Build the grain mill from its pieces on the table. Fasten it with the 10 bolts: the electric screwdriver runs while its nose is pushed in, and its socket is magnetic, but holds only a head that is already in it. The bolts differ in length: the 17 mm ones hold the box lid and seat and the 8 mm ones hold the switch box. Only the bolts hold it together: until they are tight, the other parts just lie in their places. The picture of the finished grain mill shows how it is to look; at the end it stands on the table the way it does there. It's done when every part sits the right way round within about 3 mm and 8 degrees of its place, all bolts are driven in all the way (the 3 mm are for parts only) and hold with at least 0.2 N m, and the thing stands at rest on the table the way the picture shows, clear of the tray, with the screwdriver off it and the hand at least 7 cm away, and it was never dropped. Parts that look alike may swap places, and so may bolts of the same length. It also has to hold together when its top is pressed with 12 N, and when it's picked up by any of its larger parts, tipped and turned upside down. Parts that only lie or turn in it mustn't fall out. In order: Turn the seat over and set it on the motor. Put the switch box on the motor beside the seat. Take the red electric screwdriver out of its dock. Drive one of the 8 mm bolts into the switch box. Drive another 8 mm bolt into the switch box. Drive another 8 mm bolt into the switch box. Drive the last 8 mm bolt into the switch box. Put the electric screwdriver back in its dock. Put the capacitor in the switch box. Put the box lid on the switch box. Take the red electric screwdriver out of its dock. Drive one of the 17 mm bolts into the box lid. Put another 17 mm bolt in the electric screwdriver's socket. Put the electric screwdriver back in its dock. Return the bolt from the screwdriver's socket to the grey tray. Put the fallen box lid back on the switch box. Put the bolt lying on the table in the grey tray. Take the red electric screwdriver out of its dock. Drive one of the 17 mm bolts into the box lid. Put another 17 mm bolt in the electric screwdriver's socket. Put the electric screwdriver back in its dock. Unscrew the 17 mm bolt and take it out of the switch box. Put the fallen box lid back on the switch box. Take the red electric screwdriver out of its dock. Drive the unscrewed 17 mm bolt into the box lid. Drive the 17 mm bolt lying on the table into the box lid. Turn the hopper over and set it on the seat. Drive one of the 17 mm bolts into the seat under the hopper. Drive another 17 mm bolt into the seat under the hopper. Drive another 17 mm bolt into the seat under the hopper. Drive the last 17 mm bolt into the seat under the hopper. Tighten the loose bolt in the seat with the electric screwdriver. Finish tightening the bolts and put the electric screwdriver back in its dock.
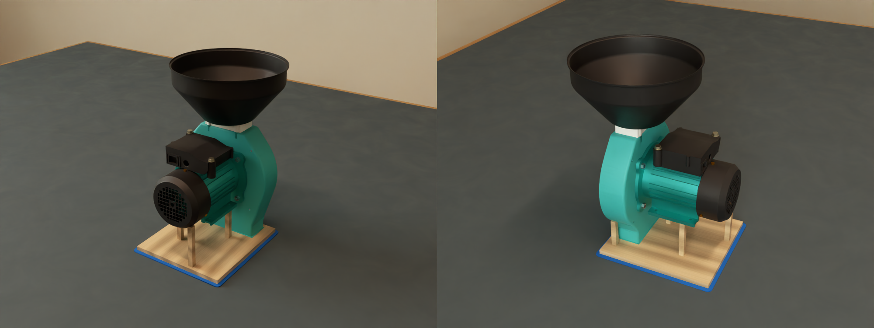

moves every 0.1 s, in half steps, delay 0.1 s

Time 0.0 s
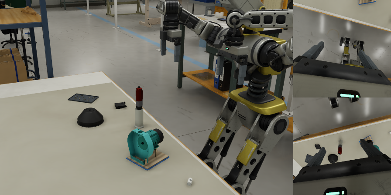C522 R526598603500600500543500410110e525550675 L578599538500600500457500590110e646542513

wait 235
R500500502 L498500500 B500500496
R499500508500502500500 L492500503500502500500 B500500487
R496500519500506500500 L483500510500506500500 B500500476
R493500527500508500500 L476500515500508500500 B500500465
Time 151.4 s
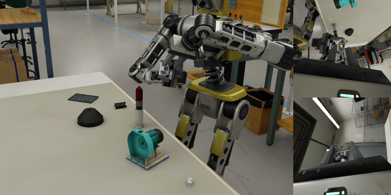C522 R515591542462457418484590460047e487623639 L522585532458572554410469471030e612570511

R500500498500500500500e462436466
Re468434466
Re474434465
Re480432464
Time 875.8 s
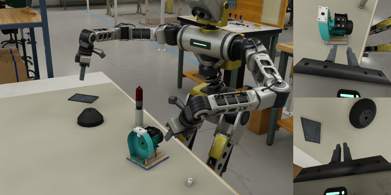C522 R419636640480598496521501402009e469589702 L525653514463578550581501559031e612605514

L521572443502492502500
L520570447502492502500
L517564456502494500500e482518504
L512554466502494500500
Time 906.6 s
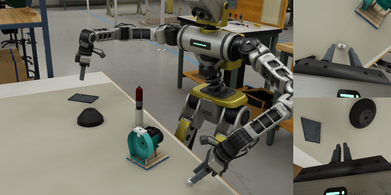C522 R419636640480598496521501402009e469590702 L543674490440578519530500596043e632606518

L482522504
L486516504
L492510501
L496506500
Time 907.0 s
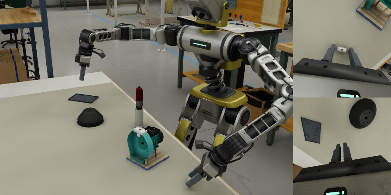C522 R419636640480598496521501402009e469590702 L539679491440578519530500596043e628610518

hold
hold
L500500500500500500494
hold
L500498500500500500494
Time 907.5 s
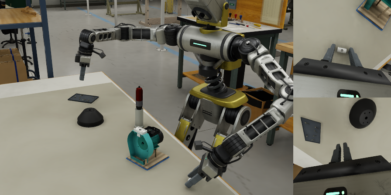C522 R419636640480598496521501402009e469590702 L539679491440578518530500596037e628610518

hold
L500500500500500500494
hold
L500500500500500500494
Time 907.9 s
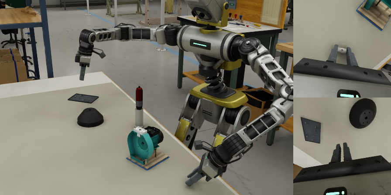C522 R419636640480598496521501402009e469590702 L539679491440578518530500596026e628610518

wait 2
L500496500
L500488500
L500480500
L500476500
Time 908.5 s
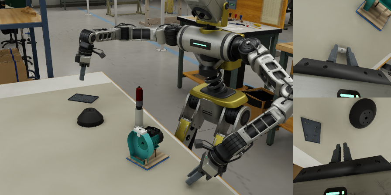C522 R419636640480598496521501402009e469590702 L539677491440578518529500596026e629609518

L500476500
L500478500
L500484500
L500492500
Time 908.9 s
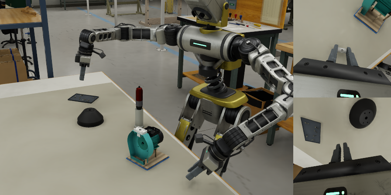C522 R419636640480598496521501402009e469590702 L539672491440578518529500596026e630607517

hold
hold
L500500500
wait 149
R502498498500498500500 L498496502500502500500
R509494493498494500500 L495490507496506502500
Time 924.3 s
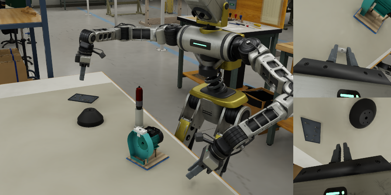C522 R419636639480598496522501402009e469590702 L539671491440578519530500595026e630606517

R522490481498490498500 L488480516493510507500
R538482467498482496500 L481464526487516512500
R553474451495472495506 L474450537482522516500
R564470442493466495500 L469440546476528521500
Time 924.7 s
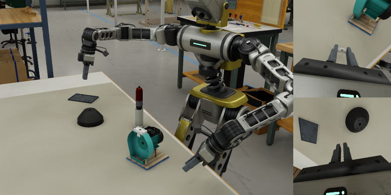C522 R427632632484598491536497407009e468589701 L535664497436574519541512590026e633605517

R569466437493464495500 L464436555473532523500
R573464435493464495500 L460434557469534526500
R571464433491464495506 L459436559467536528500e504488498
R571464433491462495500 L459442561465534528500
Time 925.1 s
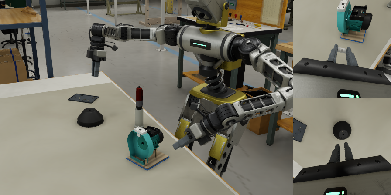C522 R443624618491598482560491420021e466589695 L526649510427565520557542571026e635602517

R571462433490462497500e485492461 L457448561463532529500
R571462433488464499500 L455454562461530529500
R571462435488464499505 L455456562461530527500
R569464435488464499500 L457458561459528527500
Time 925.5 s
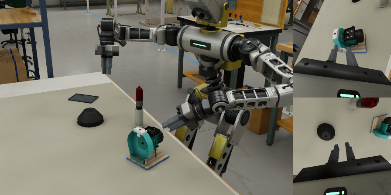C522 R457617605497596473578485439026e463588689 L518640522420556520559568544026e634603517

R569466435488464499500 L459462561459526529500
R569468437488466501500 L459466563459526529500
R562474442488470501500 L459466563457524527500
R548492450490476501500 L459466561455522527500
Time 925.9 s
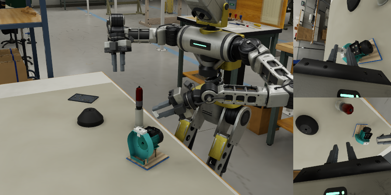C522 R474609589506593464592481466026e460588674 L507630537412543521545590502026e627606516

R534508460492484501500 L459468561455520529500
R519522472 L459472563455518529500
R508528483498498500500 L459474563455516529500
R503522490e500504500 L459476563453514528500
